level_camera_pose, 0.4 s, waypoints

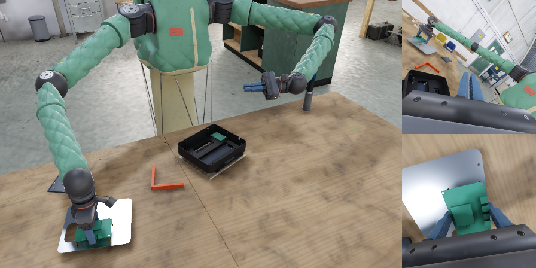R -375 854 691, 0 100 -1, 15 -1 -99, 79. L 173 592 1179, -99 0 -13, -12 -50 86, 5. Camera 913, -1 57 82, 100 2 0
R406713423500600499515499401079 L543648545401500487488450586005

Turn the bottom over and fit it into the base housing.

R406708423501600501515500401069 L543648545401500487488450586007
